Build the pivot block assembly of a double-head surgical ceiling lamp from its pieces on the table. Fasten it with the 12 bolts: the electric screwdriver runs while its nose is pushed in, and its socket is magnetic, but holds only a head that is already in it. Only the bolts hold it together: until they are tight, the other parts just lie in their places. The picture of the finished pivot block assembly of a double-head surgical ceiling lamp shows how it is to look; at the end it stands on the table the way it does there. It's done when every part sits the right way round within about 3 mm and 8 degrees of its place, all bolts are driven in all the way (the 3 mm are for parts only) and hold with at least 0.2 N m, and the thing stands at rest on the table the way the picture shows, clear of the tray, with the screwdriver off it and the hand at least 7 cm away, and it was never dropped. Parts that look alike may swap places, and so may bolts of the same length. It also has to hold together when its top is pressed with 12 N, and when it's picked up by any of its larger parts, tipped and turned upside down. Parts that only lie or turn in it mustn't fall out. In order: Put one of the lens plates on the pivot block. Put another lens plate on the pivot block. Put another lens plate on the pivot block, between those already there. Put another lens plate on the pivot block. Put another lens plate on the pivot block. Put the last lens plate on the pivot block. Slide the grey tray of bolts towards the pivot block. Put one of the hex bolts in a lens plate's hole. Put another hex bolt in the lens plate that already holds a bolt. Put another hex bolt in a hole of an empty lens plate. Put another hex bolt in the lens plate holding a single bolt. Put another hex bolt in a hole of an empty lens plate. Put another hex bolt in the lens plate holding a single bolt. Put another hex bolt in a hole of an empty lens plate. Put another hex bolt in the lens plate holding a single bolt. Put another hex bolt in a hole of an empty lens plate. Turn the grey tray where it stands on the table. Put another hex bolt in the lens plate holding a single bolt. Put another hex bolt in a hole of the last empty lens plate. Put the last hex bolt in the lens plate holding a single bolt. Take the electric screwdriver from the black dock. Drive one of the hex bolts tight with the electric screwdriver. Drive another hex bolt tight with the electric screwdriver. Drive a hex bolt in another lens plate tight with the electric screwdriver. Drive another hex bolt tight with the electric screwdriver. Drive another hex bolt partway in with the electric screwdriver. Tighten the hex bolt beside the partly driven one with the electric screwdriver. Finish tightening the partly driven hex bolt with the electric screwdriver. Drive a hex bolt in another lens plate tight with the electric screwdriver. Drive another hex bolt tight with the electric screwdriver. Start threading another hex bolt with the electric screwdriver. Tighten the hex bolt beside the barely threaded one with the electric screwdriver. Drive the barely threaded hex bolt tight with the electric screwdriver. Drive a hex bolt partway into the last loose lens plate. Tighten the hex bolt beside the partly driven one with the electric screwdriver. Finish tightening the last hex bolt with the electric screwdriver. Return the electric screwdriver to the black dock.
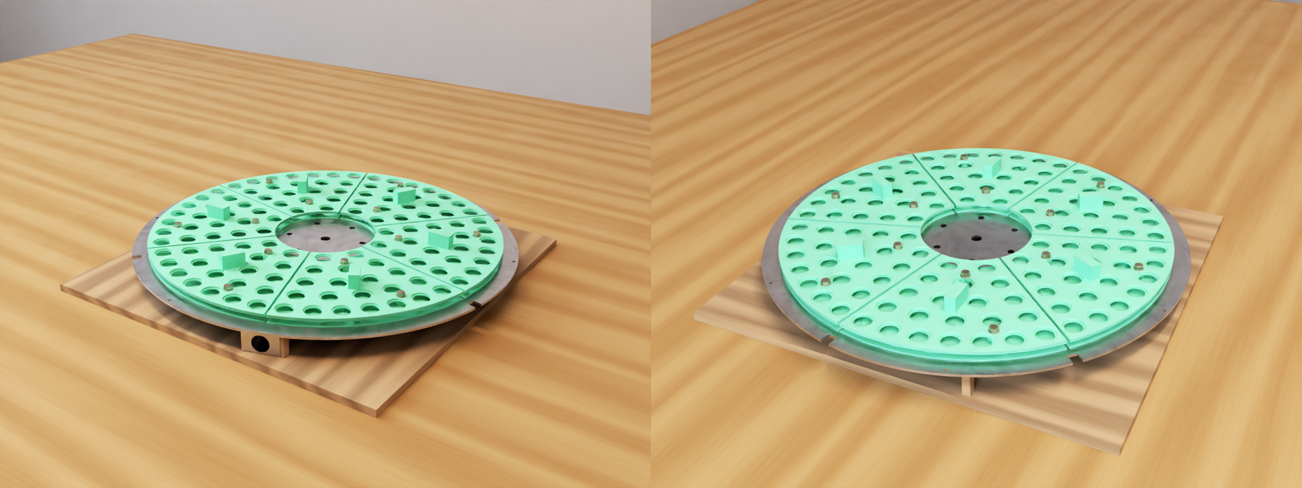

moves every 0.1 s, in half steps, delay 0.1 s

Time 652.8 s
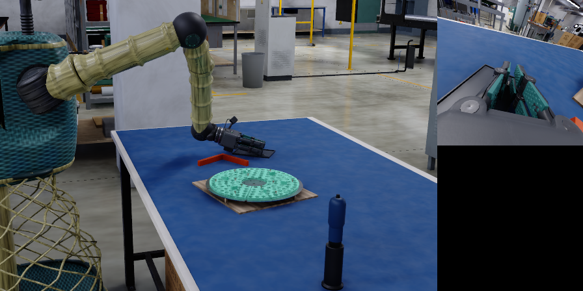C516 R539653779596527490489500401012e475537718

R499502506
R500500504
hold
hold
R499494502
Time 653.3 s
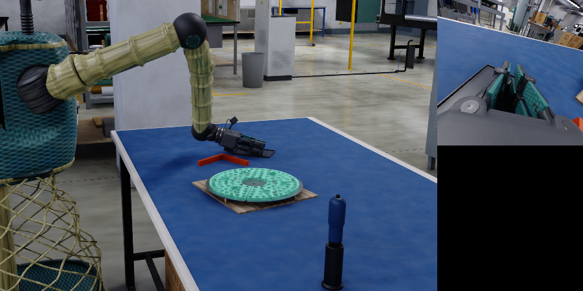C516 R539653780596527490489500401012e475538719

R500490500500504500506
R500490500500510500500
R502490501500518500521
R502492501500528500500e504512525
R503492499498532499507
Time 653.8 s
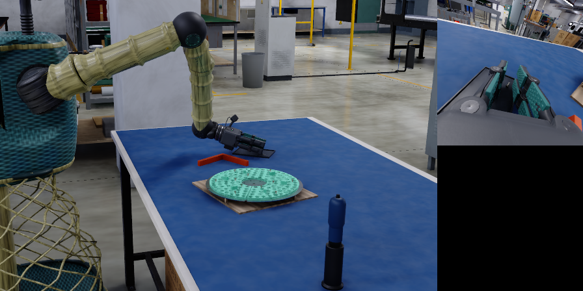C516 R539651780594527480479500402034e475538722

R504496498498528499500
R502498501500518500500
R500498500
R498498499500502500500
hold
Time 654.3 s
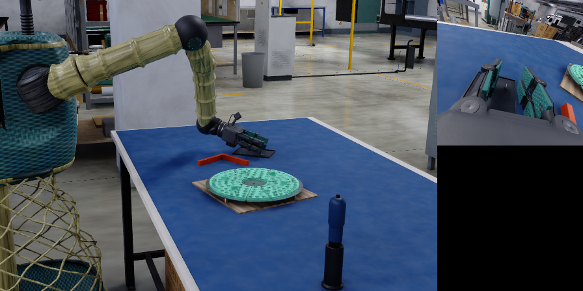C516 R540650779589527464463500407042e476540726

hold
hold
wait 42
R500500500500502500468
R502500501500504500500
R502502501500504500500e504510500
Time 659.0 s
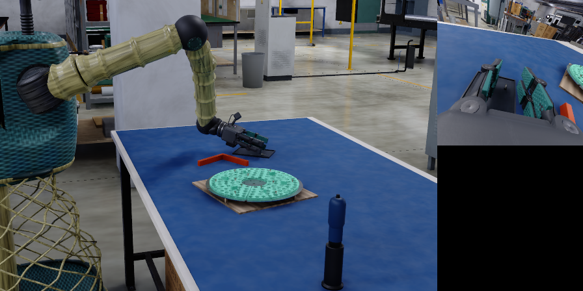C516 R539650779589527463462500408033e476540727

R502504501500506500500
R501504498500508500500
R500506500500508500500
R502506501
R502508501500502500500
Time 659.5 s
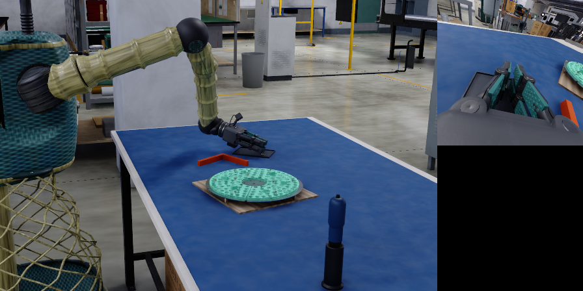C516 R540651779587527458456500410010e477543728

R500508500
R497508501
R499506502
R500504500
R500504500
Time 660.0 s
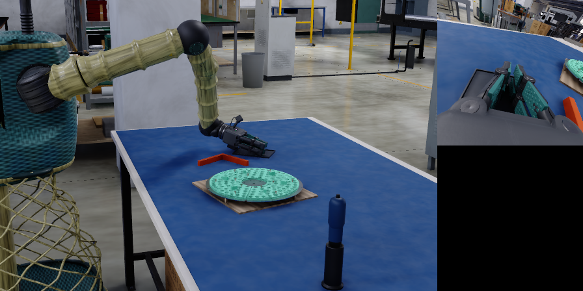C516 R540653779586527458456500410010e477544729

R500500500
hold
hold
hold
hold
hold
hold
R500500500500500500490
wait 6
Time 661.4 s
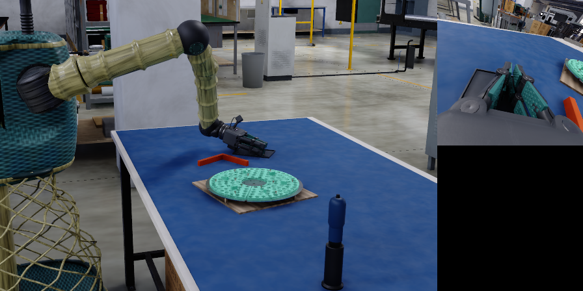C516 R540653779586527458456500410006e477544729

R500498500
R500494500
R500490500
R500486500
R500482500
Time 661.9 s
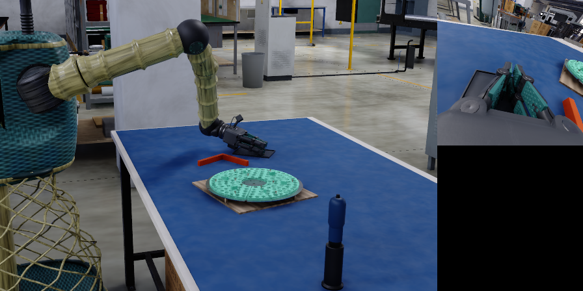C516 R540652779586527458456500410006e477543729

R499478502
R499484502
R500492500
hold
hold
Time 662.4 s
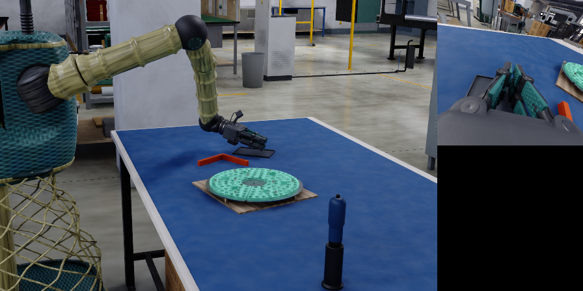C516 R540649779586527458456500410006e476540728

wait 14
R499496502
R499492502
R499484502e498492492
R498476499
R500470493501500503500
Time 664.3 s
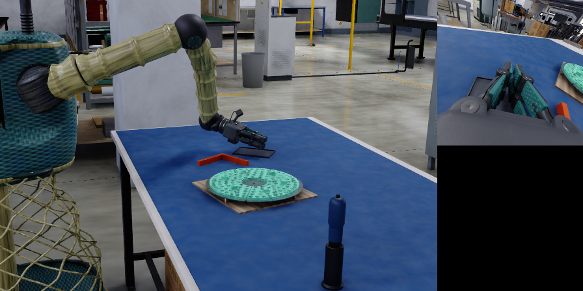C516 R540646780586527458456500410006e475538727

R501466487503500506500e491472467
R501464475506500513500
R501466462509500521500
R506470446514500529500e484464392
R505476431517502538500
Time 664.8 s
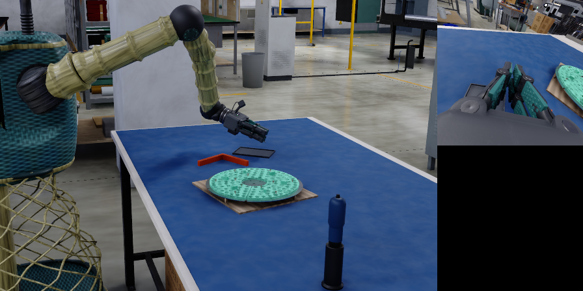C516 R541637773583540460456499410006e472529710

R508484414522502545500e474482344
R508488406526502552500
R508494398528502555500e462514330
R507498396530502556500
R508504394530502556500e463544356
